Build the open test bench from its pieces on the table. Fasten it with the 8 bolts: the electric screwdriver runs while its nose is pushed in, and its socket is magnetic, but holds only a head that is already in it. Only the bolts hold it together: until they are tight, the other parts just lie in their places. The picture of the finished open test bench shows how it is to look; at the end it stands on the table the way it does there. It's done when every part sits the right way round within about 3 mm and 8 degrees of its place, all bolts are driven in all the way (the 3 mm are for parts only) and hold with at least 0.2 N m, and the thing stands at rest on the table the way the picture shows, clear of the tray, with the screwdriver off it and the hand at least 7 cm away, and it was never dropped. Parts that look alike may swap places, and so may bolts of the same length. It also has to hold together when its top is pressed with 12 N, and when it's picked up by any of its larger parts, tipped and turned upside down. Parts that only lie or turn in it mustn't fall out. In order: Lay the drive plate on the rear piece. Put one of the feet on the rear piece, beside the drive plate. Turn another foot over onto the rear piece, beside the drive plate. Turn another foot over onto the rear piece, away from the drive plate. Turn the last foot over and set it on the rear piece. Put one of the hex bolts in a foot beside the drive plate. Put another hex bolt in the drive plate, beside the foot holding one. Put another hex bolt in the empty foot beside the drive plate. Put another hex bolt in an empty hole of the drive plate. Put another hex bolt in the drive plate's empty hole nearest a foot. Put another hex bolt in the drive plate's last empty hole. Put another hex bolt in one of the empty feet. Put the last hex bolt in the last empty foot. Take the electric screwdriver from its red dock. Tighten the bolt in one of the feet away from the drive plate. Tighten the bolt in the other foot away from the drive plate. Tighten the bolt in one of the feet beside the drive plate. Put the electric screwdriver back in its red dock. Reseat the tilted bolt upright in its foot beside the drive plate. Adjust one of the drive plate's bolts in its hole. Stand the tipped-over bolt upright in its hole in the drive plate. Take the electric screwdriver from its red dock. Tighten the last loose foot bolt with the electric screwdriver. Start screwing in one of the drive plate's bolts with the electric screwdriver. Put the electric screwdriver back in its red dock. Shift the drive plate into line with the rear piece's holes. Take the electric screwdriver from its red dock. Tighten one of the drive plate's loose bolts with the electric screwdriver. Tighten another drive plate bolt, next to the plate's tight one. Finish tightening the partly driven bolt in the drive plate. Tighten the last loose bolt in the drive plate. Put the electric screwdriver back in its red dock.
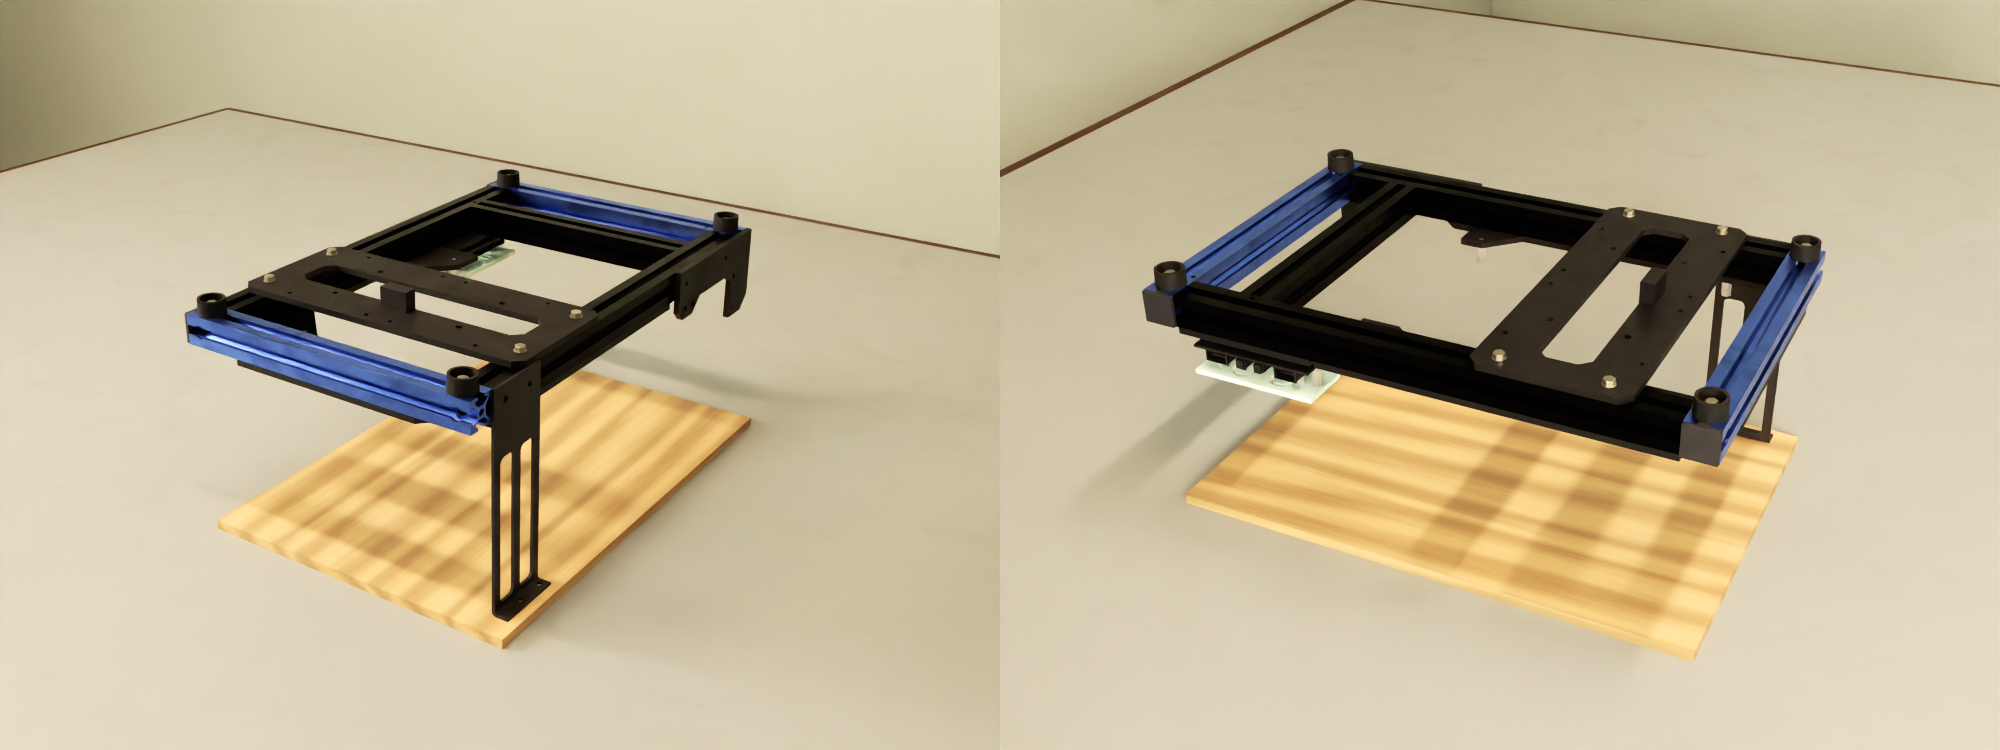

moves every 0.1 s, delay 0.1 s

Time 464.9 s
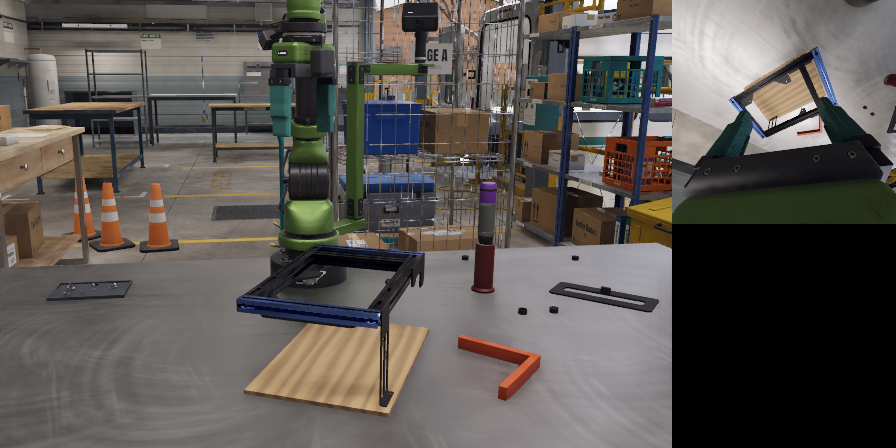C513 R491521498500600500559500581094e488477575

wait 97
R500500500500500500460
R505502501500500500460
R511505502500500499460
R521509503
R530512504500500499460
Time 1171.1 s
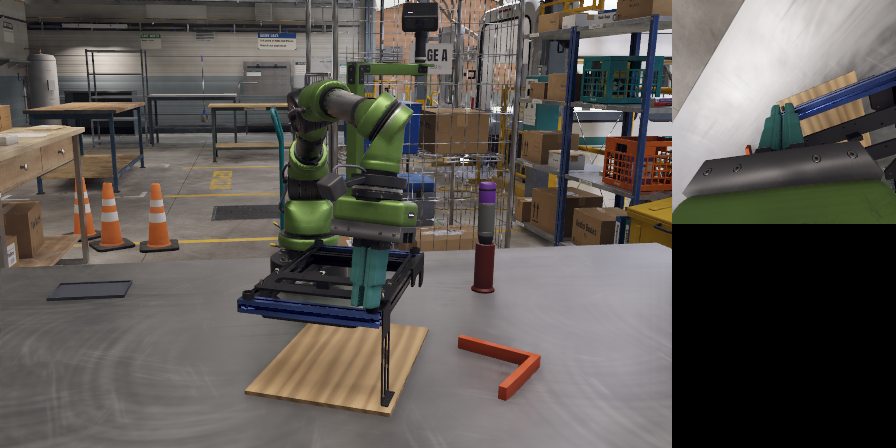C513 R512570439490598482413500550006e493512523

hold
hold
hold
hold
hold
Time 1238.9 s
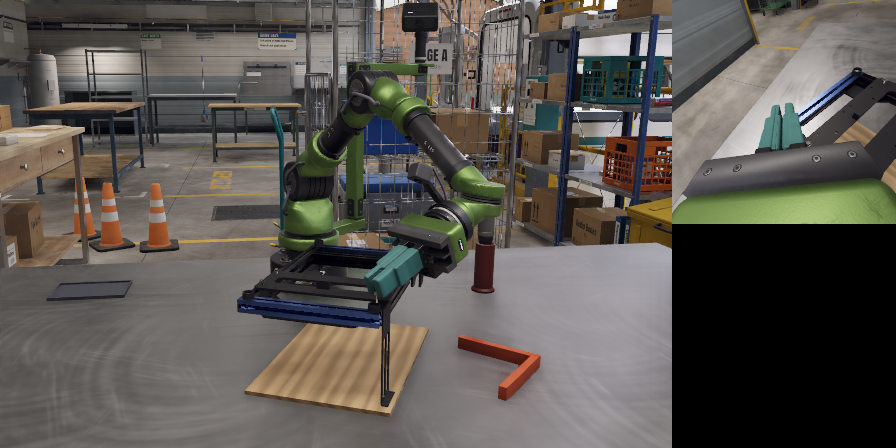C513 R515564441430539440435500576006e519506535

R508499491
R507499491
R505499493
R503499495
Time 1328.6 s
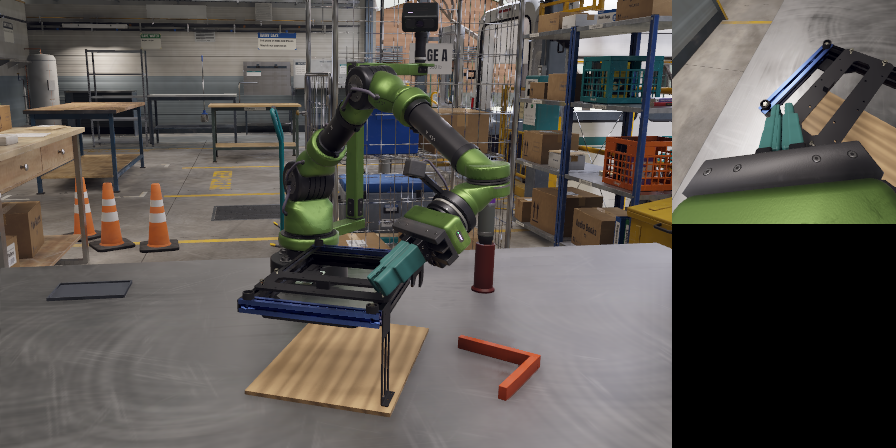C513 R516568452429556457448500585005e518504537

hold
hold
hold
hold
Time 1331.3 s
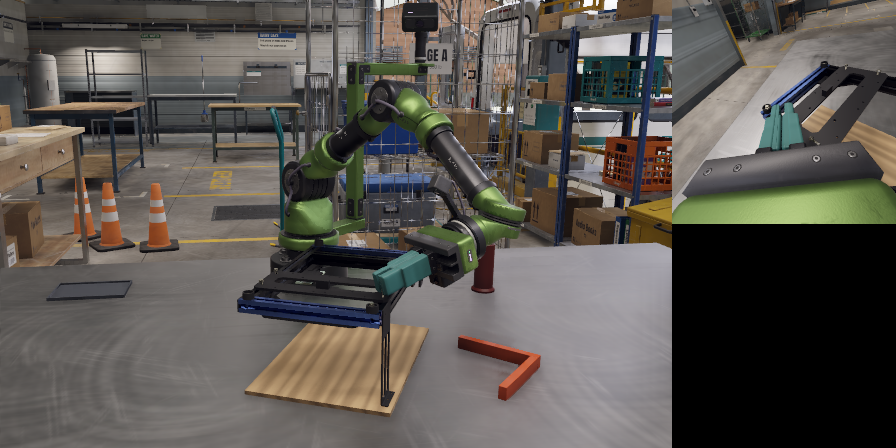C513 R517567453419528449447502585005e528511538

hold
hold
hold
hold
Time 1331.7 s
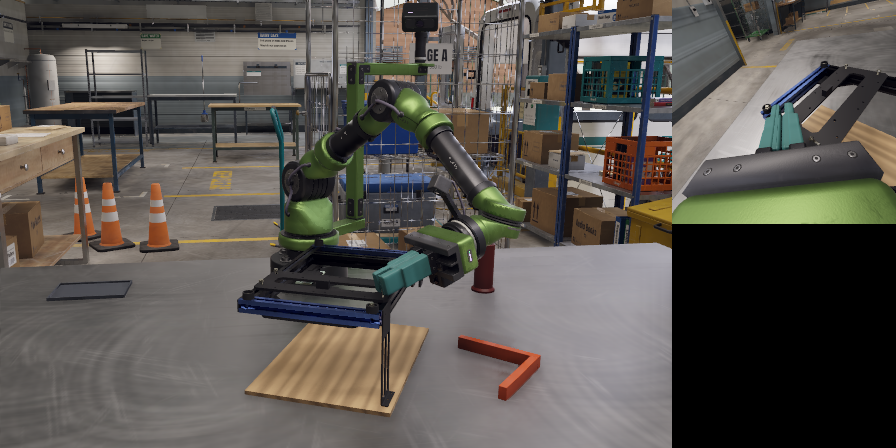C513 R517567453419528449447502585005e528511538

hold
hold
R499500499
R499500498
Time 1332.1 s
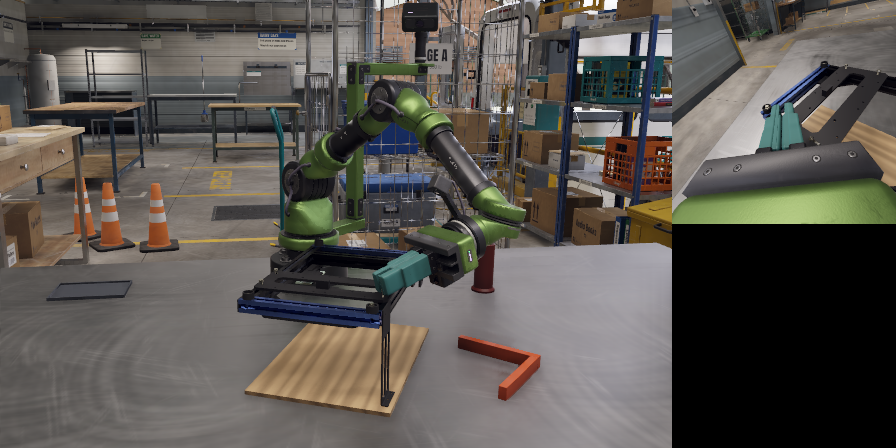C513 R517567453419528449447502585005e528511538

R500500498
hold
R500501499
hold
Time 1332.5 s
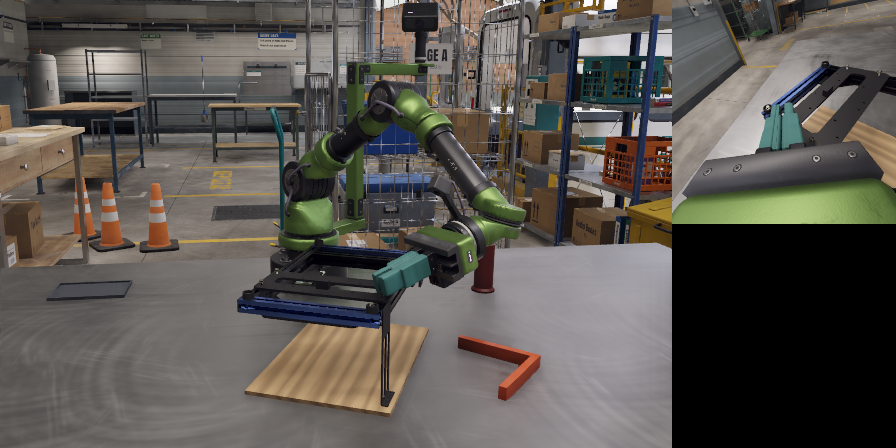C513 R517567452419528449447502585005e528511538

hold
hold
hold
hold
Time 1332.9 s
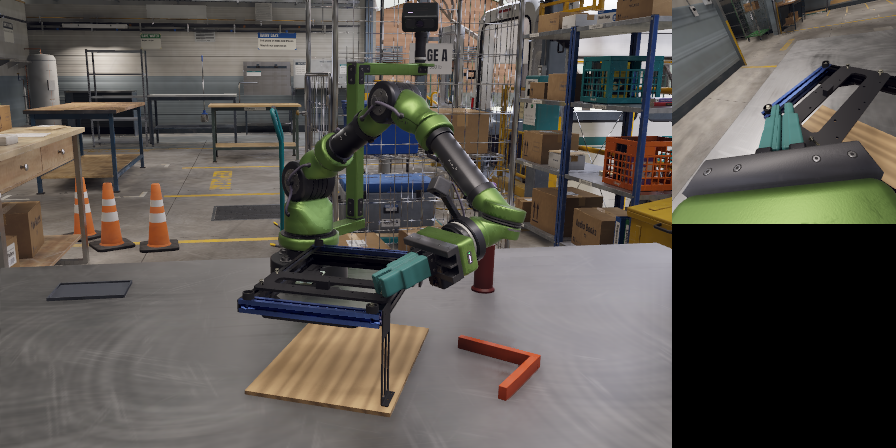C513 R517567452419528449447502585005e528511538

hold
hold
hold
hold
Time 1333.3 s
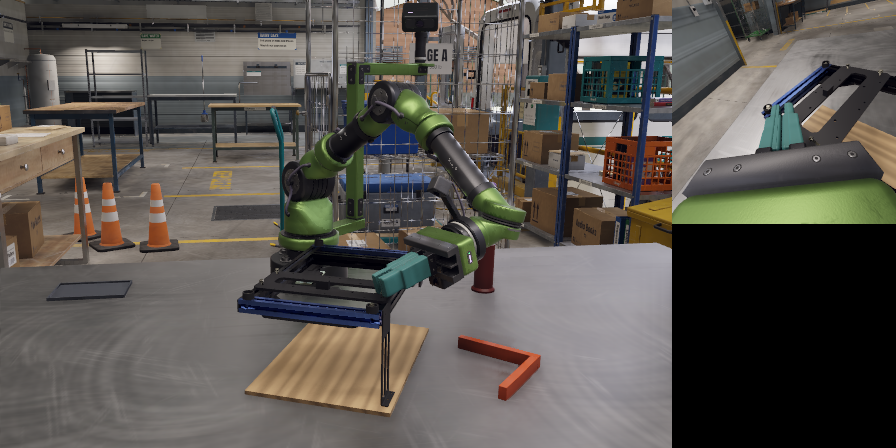C513 R517567452419528449447502585005e528511538

hold
hold
hold
hold
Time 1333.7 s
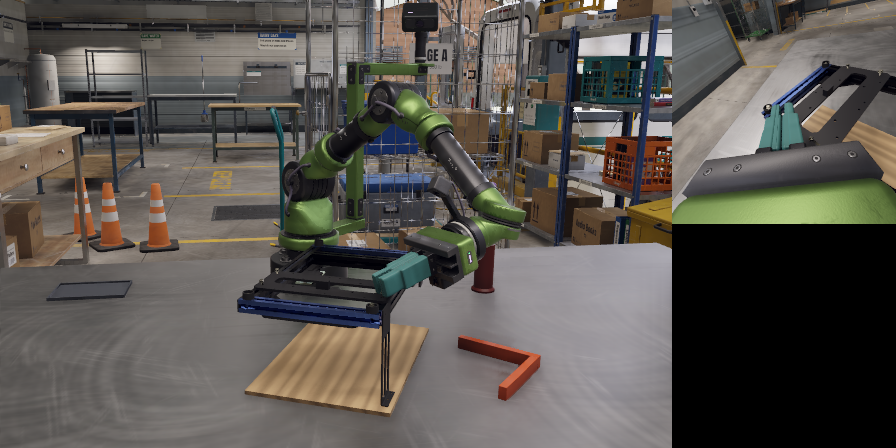C513 R517567452419528449447502585005e528511538

R499499501
hold
hold
hold
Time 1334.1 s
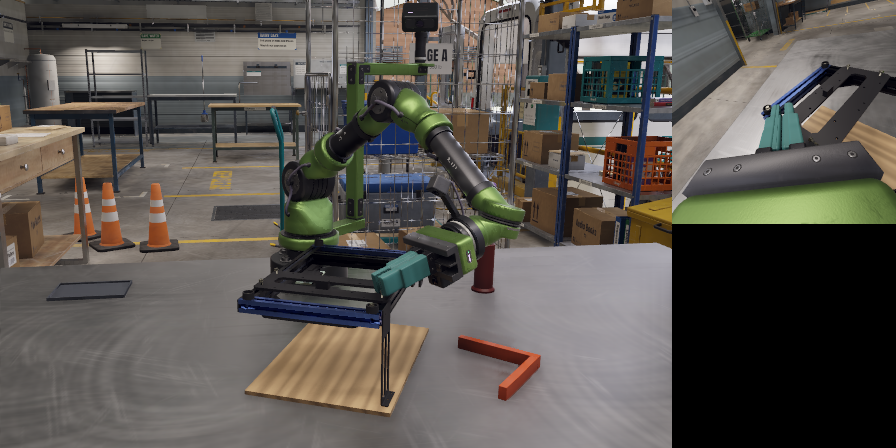C513 R517567452419528449447502585005e528511538

hold
hold
hold
hold
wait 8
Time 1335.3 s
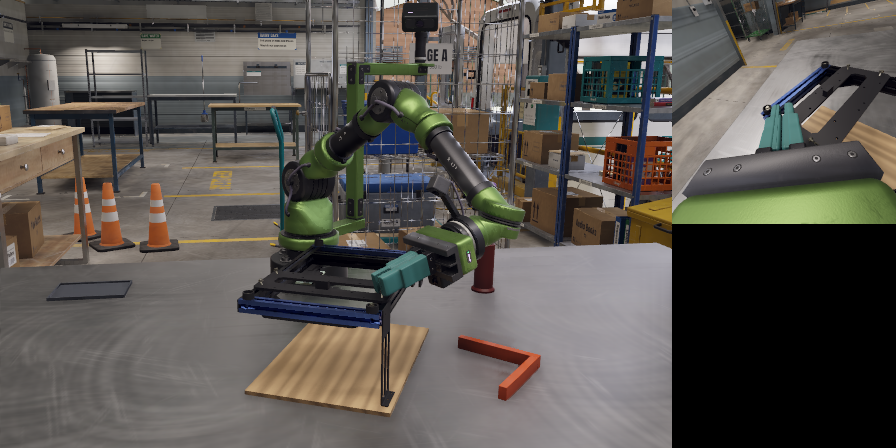C513 R517567452419528449447502585005e528511538

hold
hold
hold
hold
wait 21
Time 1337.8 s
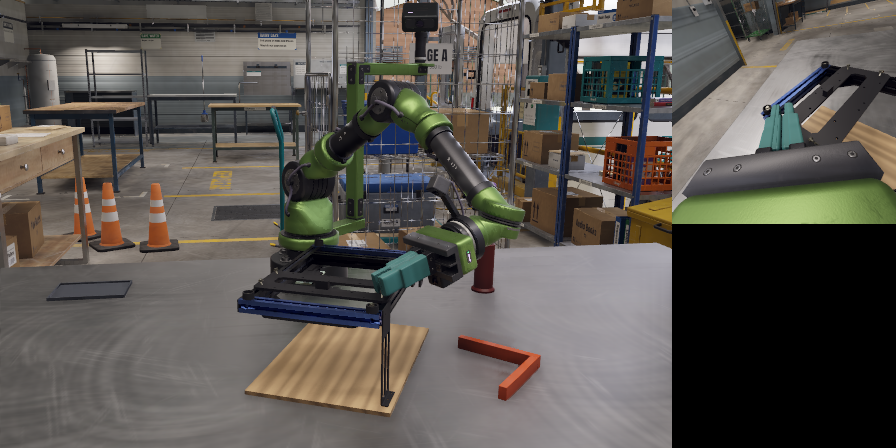C513 R517567452419528449447502585005e528511538

hold
hold
hold
hold
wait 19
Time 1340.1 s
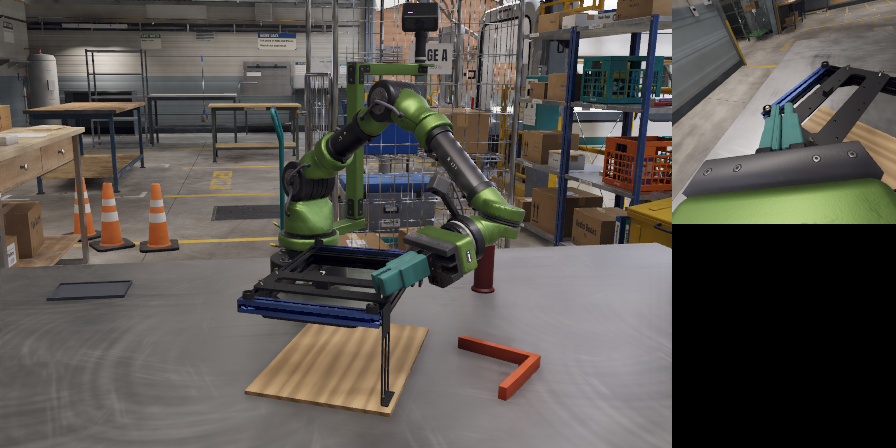C513 R517567452419528449447502585005e528511538

hold
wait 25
R500500500500500500515
R500500500500500500510
hold
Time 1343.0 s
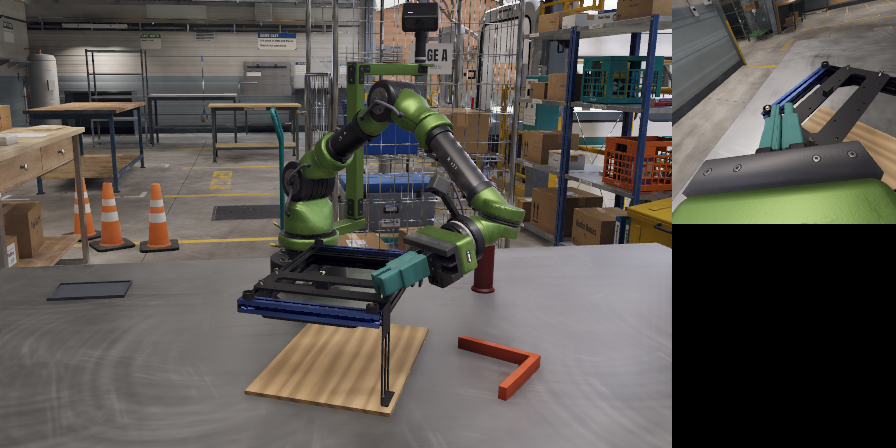C513 R517567452419528449447502585005e528511538

hold
R500499500
R500493501
R499488501498501499500
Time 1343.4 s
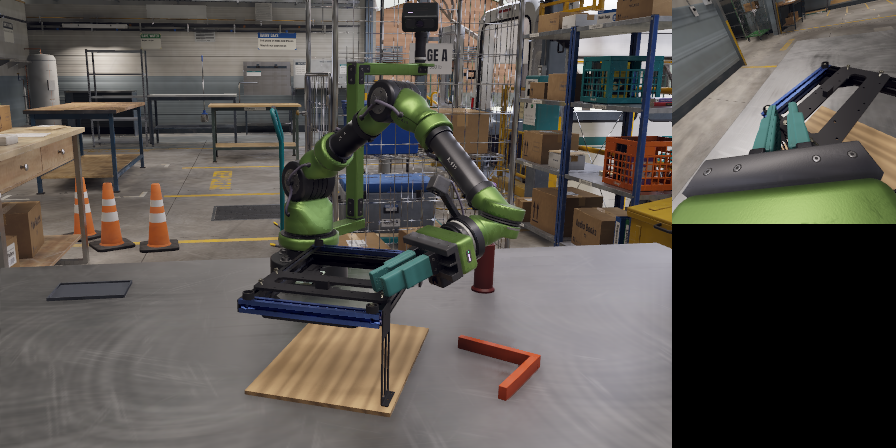C513 R517567452419528449447502585015e528511538

R497488502495504496500
R495489503492506493515
R493491504490508491500
R492493504489510490500
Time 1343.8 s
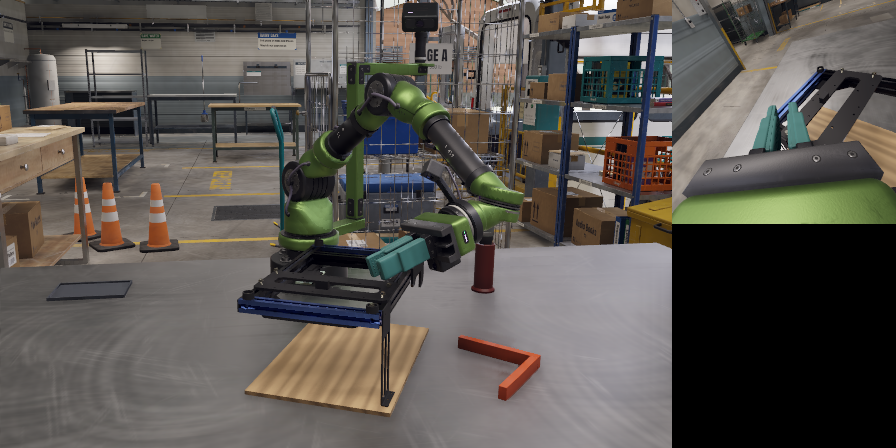C513 R515561453418530452454514587015e527508539

R493495503488510490500e492497497
R493497504488510490500
R493497504488510490500
R494498504488510491500
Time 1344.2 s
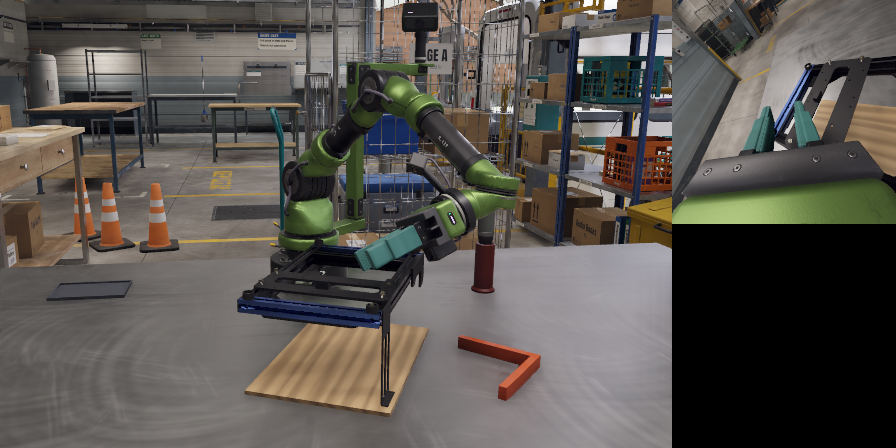C513 R512559455416535459471536589030e524506539

R494498504488510491500
R494498504488510491500
R495498504488511491500
R496498504488511491500
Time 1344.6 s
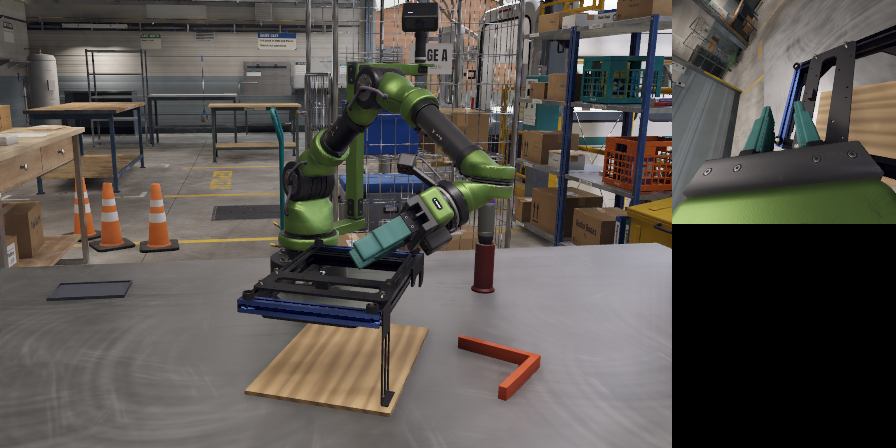C513 R509558457415540465491555583030e522505539

R496499504488511492500
R496499504488511492500
R495499504488511492500
R495499504488511492500
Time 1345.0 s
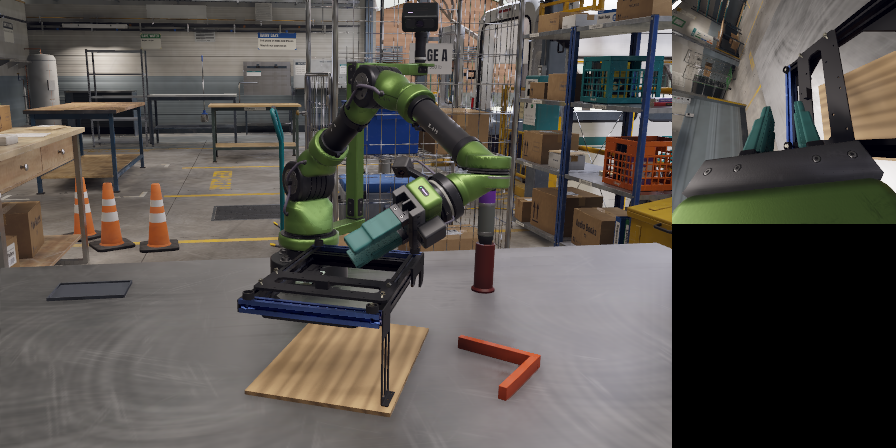C513 R508558459416545472513569571030e521504538

R496499505488512493500
R497499505488512493500
R497499504488511493500
R497499503488512493500
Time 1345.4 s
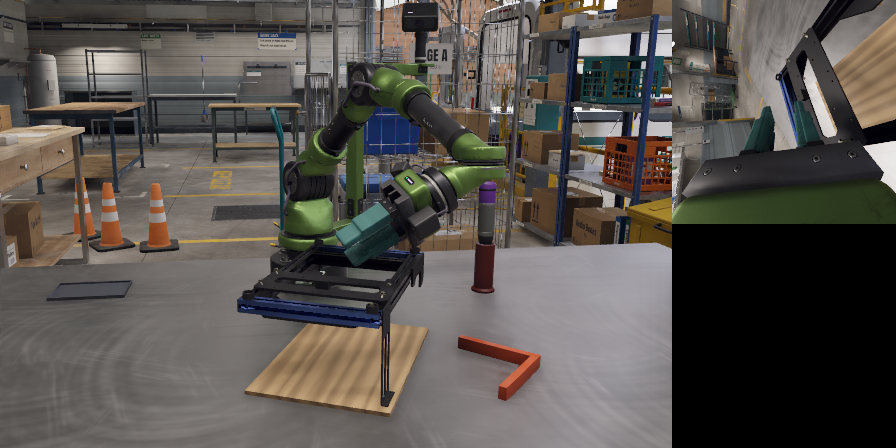C513 R506557461416550478533578553030e519503538

R498500503488512493500
R498501503488512493500
R498500503488512493500
R499500503489512494500
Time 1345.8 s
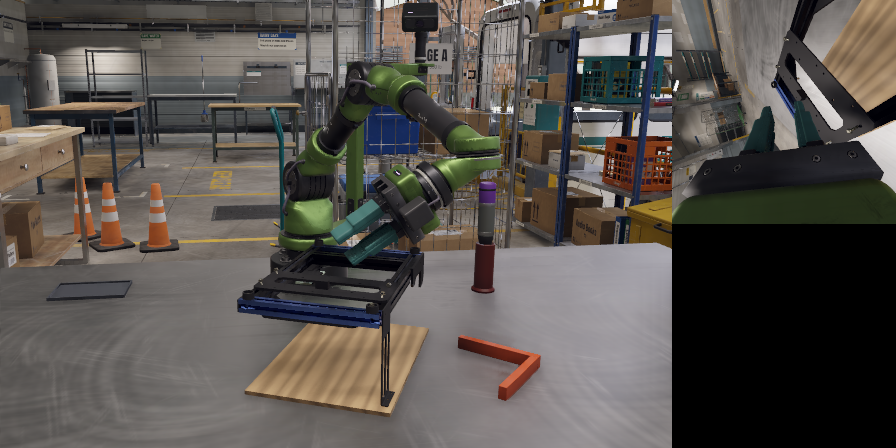C513 R505557462419556483550581530030e518503538

R499500503489513494500
R498500503488513494500e493499497
R498500503488513494500
R498501503489513494500
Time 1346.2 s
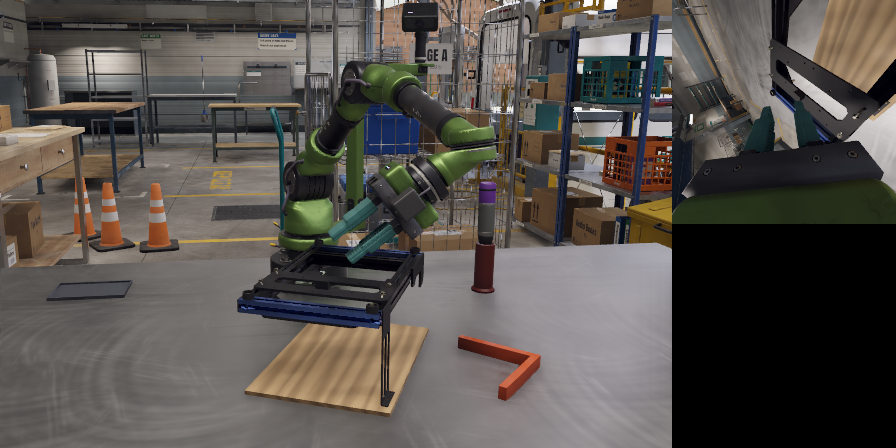C513 R504557463422561488561579504030e516502537

R499501503489513494500
R500501503489513495500
R500501503489514495500
R500500502489514495500
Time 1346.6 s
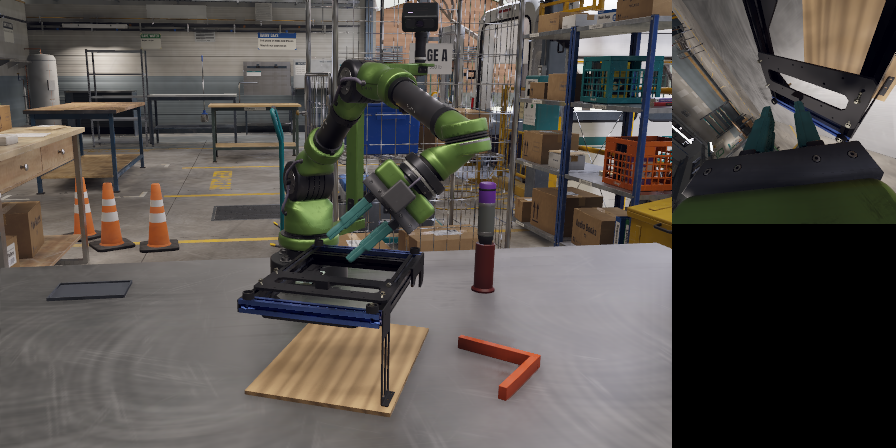C513 R504558465425566493566572478030e514502537

R501501502489514495500
R501501502489514495500
R501501502489514495500
R501501502489514495500
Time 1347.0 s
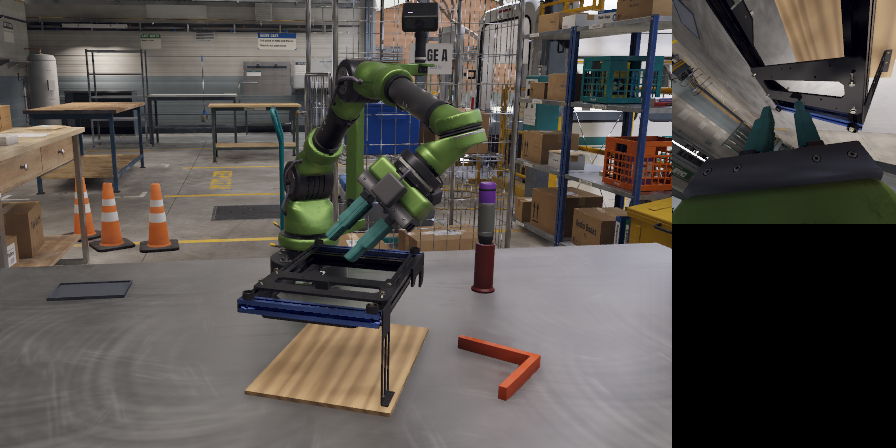C513 R504558466430571497563561452030e513502536

R501501502490514496500
R501501502490514496500
R502502502490515495500
R502502501490515495500
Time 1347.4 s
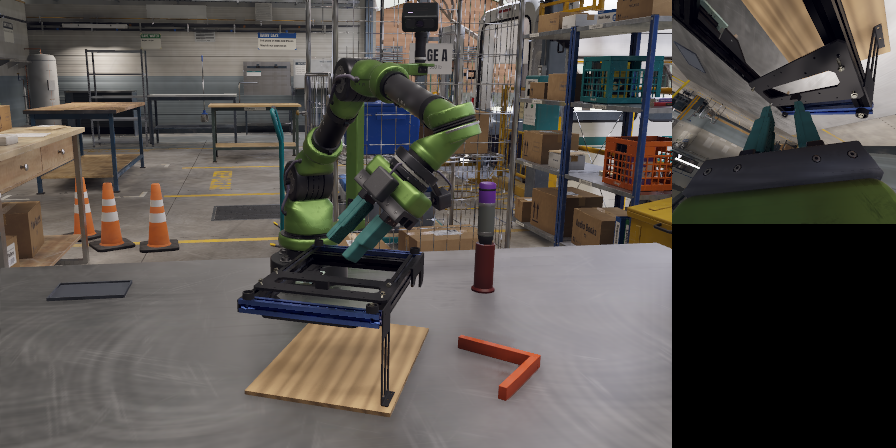C513 R505559466435576501554547430030e512501536

R502502501490515496500
R502501501491515496500
R502501500491515496500
R502502501491515496500
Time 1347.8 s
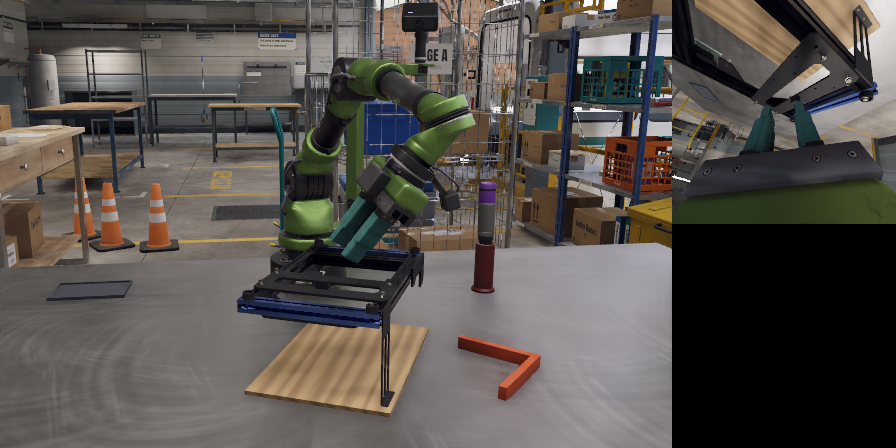C513 R506559467441581504538532413030e511501536

R503502501491515496500
R504502500491515496500
R504502500491516496500
R503502500491516496500e494499498
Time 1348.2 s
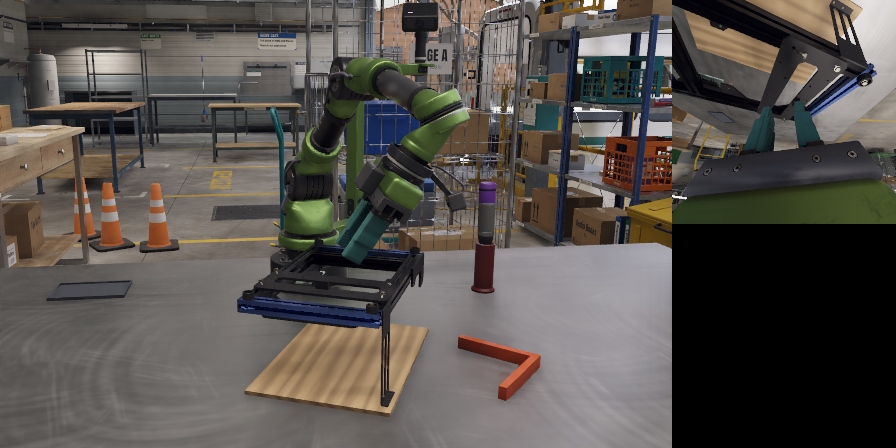C513 R507560467447585505518517403030e510501536

R503502500492516496500
R503502500492516496500
R503502499492516497500
R503501499492516497500
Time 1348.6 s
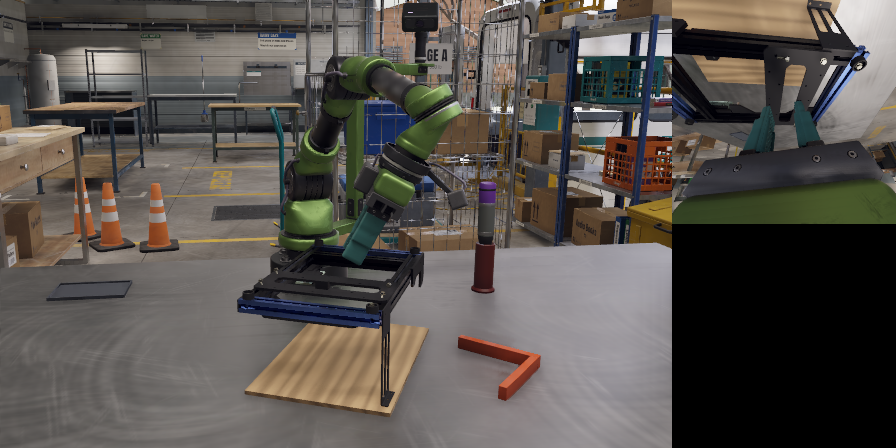C513 R508561467454588507493504400030e508500536

R504502499493516496500
R505502499493516496500
R505501498493516496500
R505501498493516496500
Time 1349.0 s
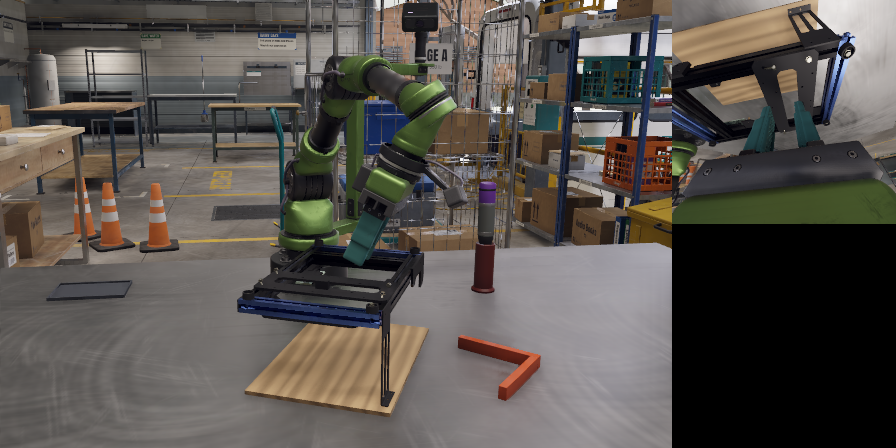C513 R510562467461592507469494405030e508500535

R505502498493517496500
R505502499494517496500
R505502498494517496500
R504502498494517496500
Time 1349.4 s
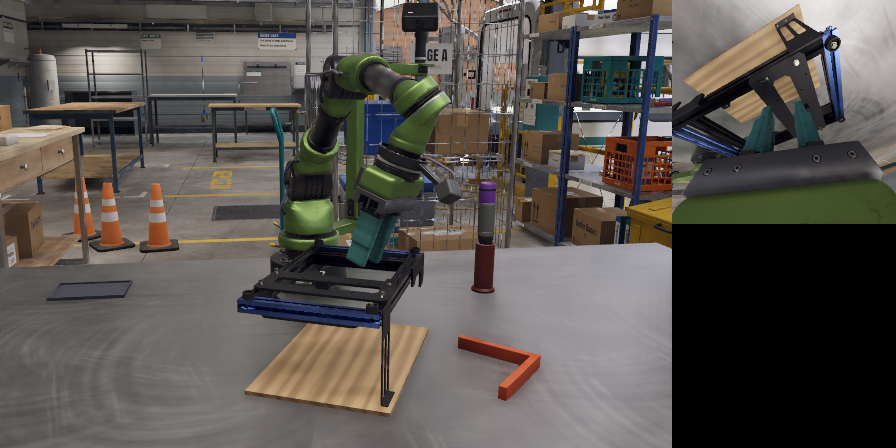C513 R513563466469595507445488418030e507500535

R504502498495517496500
R504501497495517496500
R504501497495517496500
R505501497495517496500
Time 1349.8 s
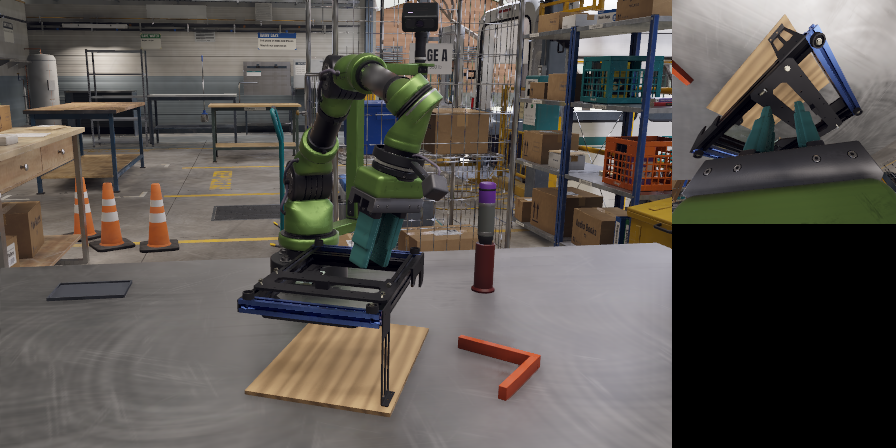C513 R515563465477597507424486436030e507500535

R505502497495517496500
R504502497495517496500e495498500
R504501497496517496500
R505501497496517495500
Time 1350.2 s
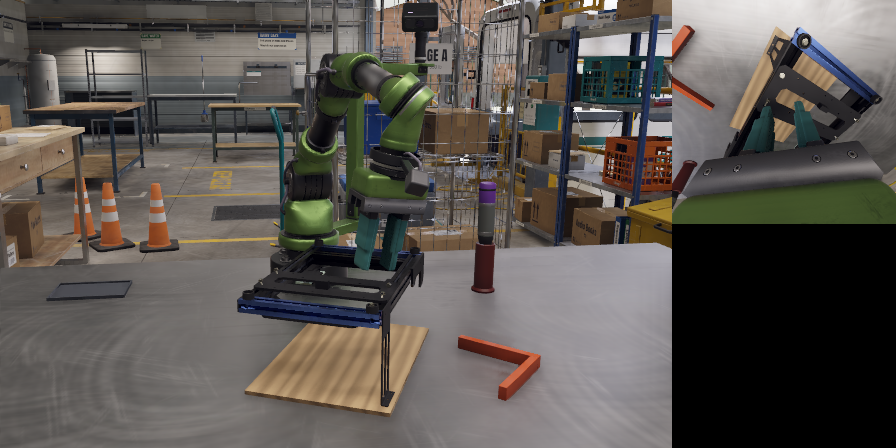C513 R516564463484599505409487460030e505500535

R505501497496517495500
R505501497497518496500
R506502496497518495500
R506502496497516495500
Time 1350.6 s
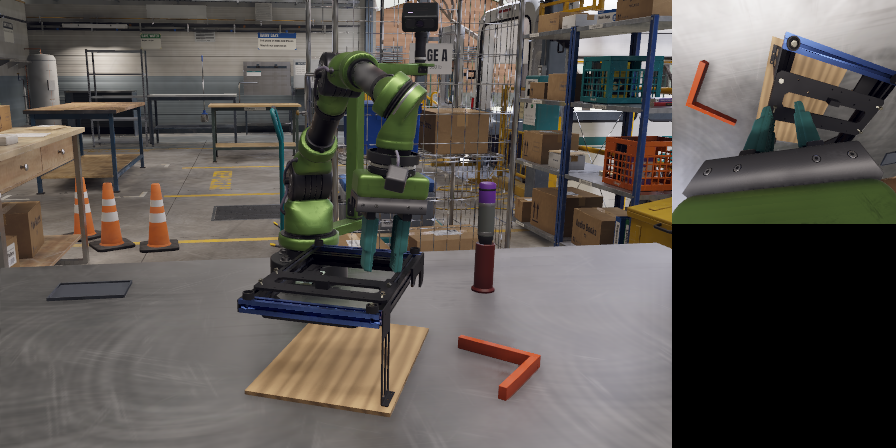C513 R519565462492600503401493487030e505499535

R504501496498514496500
R503501497499512497500
R502502498499508498500
R501501499499505498500
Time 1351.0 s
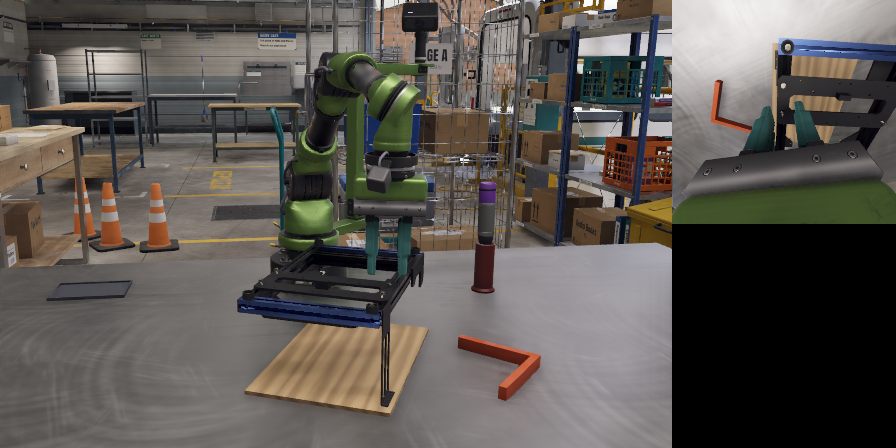C513 R521565460499600501400499507030e504499535

hold
hold
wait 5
R501501500
R501502500500501500500
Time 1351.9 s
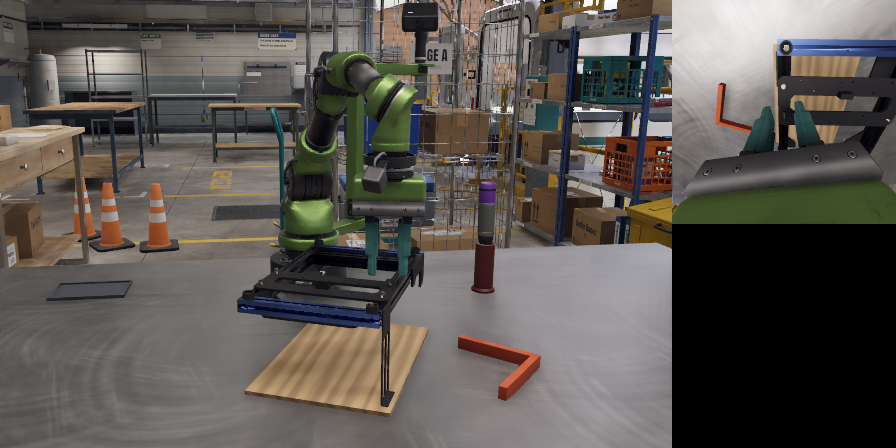C513 R521565460500600500401500510030e504499536

R501502500500502500500
R501501500
hold
hold
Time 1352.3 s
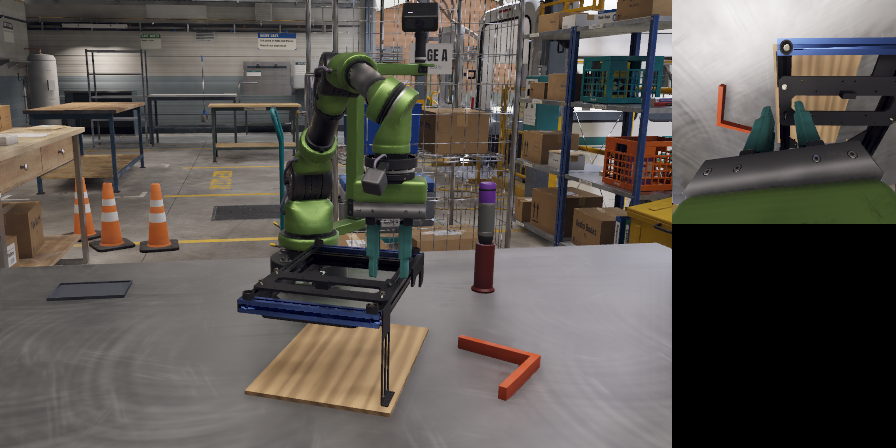C513 R521566460500600500401500512030e505499535

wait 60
R500501500500500500483
hold
R499502500500501500500
R499504501500503500500
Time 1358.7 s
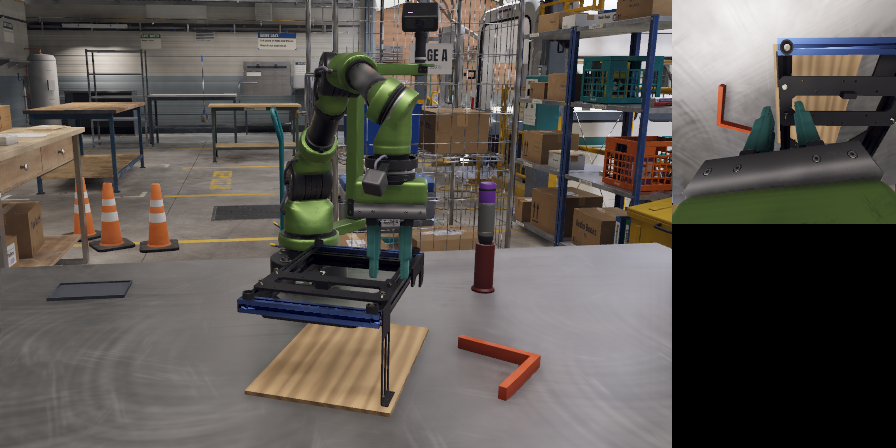C513 R521566460500600500401500512028e505499535

R499505501500504500500e507500502
R500506500500505500500e512501503
R500507500500505500500e513503502
R500507500500506500500e513503502
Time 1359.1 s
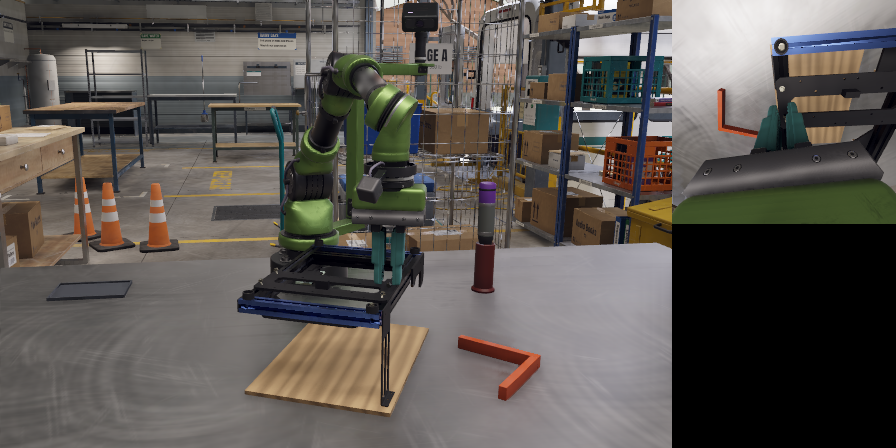C513 R521569461500600500402500519013e507499536

R500506500500506500500e513504502
R500504500
R500503500
R500502500
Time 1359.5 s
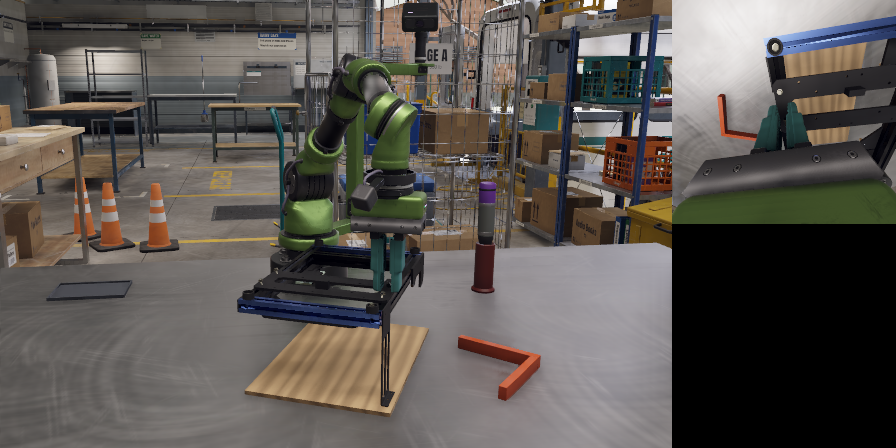C513 R521571461500600500403500525013e512501537

R500502500
hold
R500501501500500500487
hold
